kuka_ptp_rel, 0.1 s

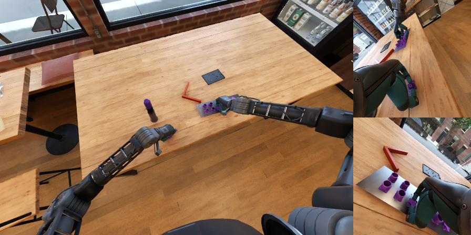R joints 82 71 -117 105 36 -35 67, 512 -377 8, -2 -2 -100, 100 0 -2, 7, tips 17 31 106, 18 62 107, 7 44 67, -10 42 60. L joints 30 29 -62 107 41 -58 -3, 415 -21 -3, 0 0 -100, -43 90 0, 9, tips 17 -30 106, 18 -62 108, 7 -45 63, -10 -43 56. Torso joints 321. Base. Head -15 66. Camera 218 -15 702, 40 -10 -91, -25 -97 0

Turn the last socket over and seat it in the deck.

R: PTP_REL {A1 -0.02, A2 0.32, A3 -0.05, A4 -0.57, A5 1.78, A6 1.89, A7 -0.96}
R: GRIP(0.0)
L: GRIP(4.7)
